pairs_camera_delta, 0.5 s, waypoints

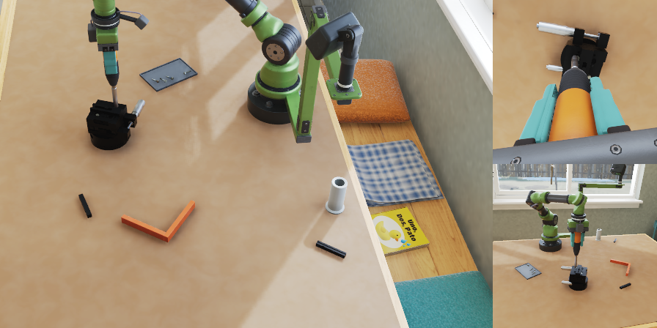R -342 -254 1824, -4 71 70, 14 70 -70, 36. Camera 1354, 4 -71 -70

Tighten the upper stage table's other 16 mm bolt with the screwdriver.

position x=-1 y=+2 z=+1 rotation rx=+0.0 ry=+0.2 rz=-0.2 grip=-36
